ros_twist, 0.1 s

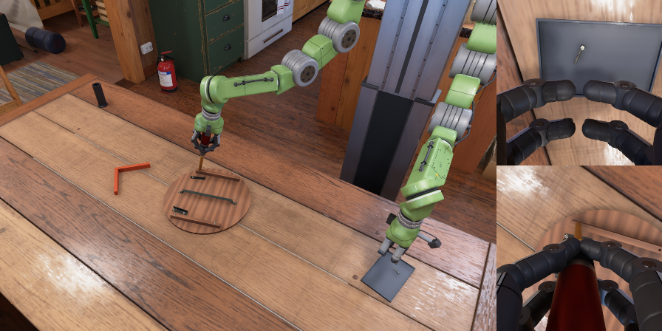R 512 -472 925, 0 -27 -96, -56 80 -22, 0, tips 20 -5 145, 18 7 145, -18 7 145, -18 -10 146. L 508 210 830, 0 -1 -100, 98 -18 0, 5, tips 19 10 131, 18 -11 131, -18 -10 131, -18 11 131. Base. Camera 1223 194 1710, -61 -41 -68, -56 83 0

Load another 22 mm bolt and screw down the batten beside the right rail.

right_twist: {linear: {x: 0.004, y: 0.045, z: -0.007}, angular: {x: -0.29, y: -0.01, z: 0.00}}
right_gripper: {position: 0.000}
right_thumb: {thumb_x: 0.000, thumb_y: 0.000, thumb_z: 0.000}
right_index: {index_x: 0.000, index_y: 0.000, index_z: 0.000}
right_middle: {middle_x: 0.000, middle_y: 0.000, middle_z: 0.000}
right_ring: {ring_x: 0.000, ring_y: 0.000, ring_z: 0.000}
left_twist: {linear: {x: 0.000, y: 0.000, z: 0.000}, angular: {x: 0.00, y: 0.00, z: 0.00}}
left_gripper: {position: 0.005}
left_thumb: {thumb_x: 0.000, thumb_y: 0.000, thumb_z: 0.000}
left_index: {index_x: 0.000, index_y: 0.000, index_z: 0.000}
left_middle: {middle_x: 0.000, middle_y: 0.000, middle_z: 0.000}
left_ring: {ring_x: 0.000, ring_y: 0.000, ring_z: 0.000}
cmd_vel: {linear: {x: 0.000, y: 0.000}, angular: {z: 0.00}}
